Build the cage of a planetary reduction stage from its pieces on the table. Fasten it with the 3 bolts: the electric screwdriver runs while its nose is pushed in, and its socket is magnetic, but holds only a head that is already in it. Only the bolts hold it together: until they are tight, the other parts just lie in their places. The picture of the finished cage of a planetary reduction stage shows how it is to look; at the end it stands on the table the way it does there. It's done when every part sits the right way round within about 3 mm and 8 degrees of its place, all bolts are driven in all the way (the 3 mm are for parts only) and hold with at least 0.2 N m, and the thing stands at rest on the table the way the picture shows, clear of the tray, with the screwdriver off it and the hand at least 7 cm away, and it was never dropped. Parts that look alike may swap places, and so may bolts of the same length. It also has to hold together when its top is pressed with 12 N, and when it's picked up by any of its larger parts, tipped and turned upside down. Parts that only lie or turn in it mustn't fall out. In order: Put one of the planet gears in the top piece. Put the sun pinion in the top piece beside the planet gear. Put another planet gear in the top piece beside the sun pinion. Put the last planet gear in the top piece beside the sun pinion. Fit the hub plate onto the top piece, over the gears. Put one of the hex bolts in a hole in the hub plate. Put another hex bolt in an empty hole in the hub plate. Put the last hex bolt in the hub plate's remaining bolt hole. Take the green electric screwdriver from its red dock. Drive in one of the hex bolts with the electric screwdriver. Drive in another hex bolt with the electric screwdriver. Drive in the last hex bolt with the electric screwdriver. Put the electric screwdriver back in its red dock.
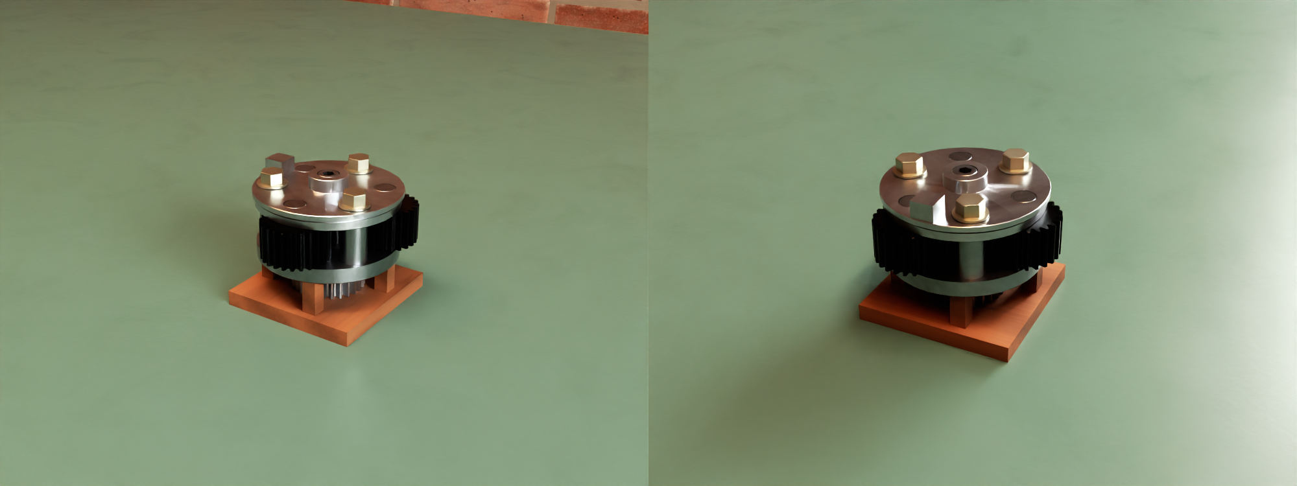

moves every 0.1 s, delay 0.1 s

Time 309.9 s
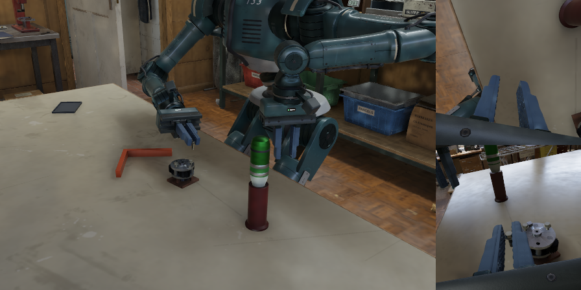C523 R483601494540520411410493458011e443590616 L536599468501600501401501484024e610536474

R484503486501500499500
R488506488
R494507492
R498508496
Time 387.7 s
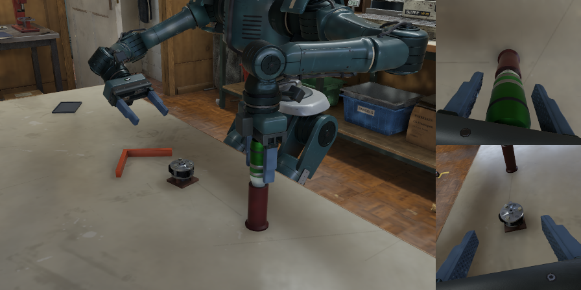C523 R459588503563550441432500427082e430566610 L519593438502600502535502406064e588539463

L500488500
L500479500
L500472500
L500466500
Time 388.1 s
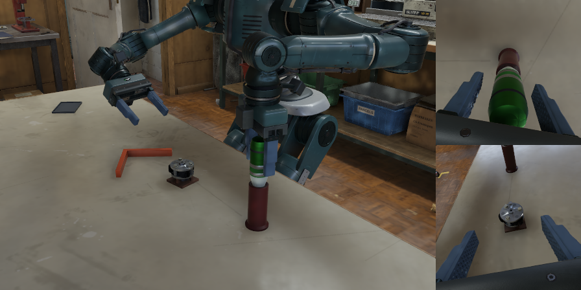C523 R459588503563550441432500427082e430566610 L519588438502600502535502406064e588538463

L500464500
L499465500
L499471500
L500480500
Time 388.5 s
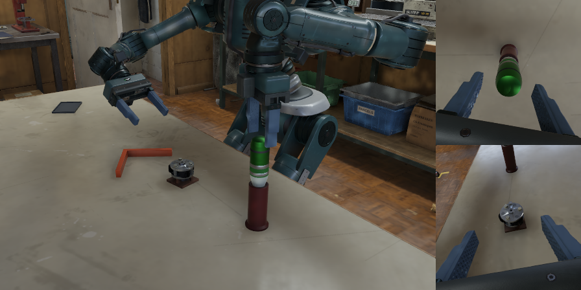C523 R459588503563550441432500427082e430566610 L519573438501600502535502406064e587536462

L501488500
L500494500
hold
hold
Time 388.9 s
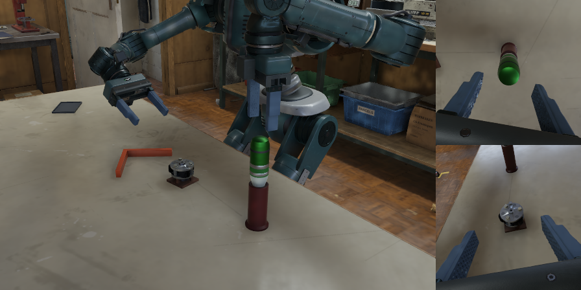C523 R459588503563550441432500427082e430566610 L519567438502600502535502406064e585535462

hold
hold
hold
hold
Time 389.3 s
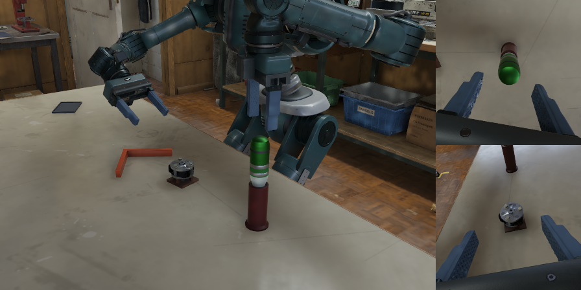C523 R459588503563550441432500427082e430566610 L519567438502600502535502406064e585535462

hold
hold
hold
hold
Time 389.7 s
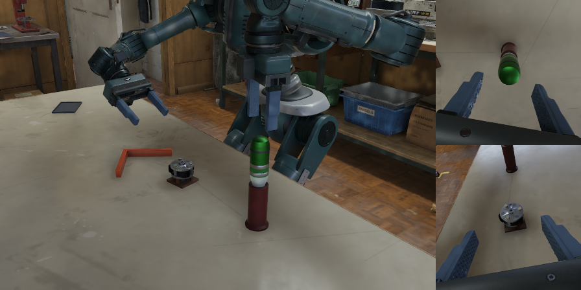C523 R459588503563550441432500427082e430566610 L519567438502600502535502406064e585535462

done
